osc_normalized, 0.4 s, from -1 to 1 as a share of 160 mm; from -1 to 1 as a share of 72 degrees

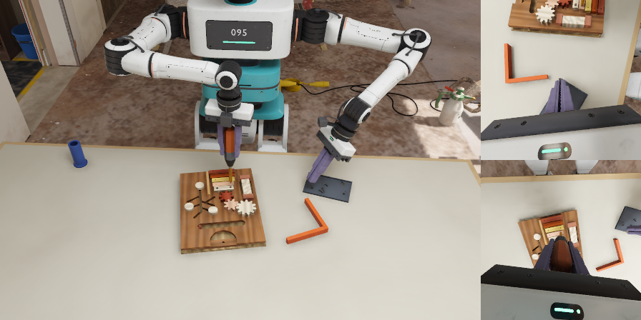R 405 -11 169, -1 0 -100, 17 99 0, 33. L 392 249 62, 16 -40 -90, -91 -42 2, 2. Base. Camera 1364 77 975, -75 -4 -66, -6 100 0

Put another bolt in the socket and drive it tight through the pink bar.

[0.000, 0.000, 0.000, 0.000, 0.000, 0.000, 0.63, -0.015, -0.288, 0.032, -0.279, -0.054, -0.317, 0.92, 0.000, 0.000, 0.000]
